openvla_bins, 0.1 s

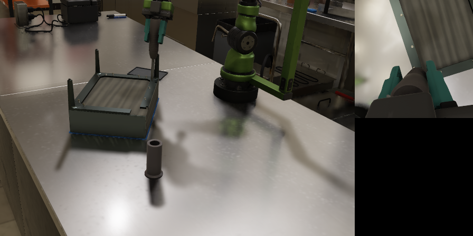R -78 -262 1346, -15 99 1, -97 -15 19, 37. Camera 604, 5 -89 -44

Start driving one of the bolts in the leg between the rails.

129 129 129 128 128 128 71
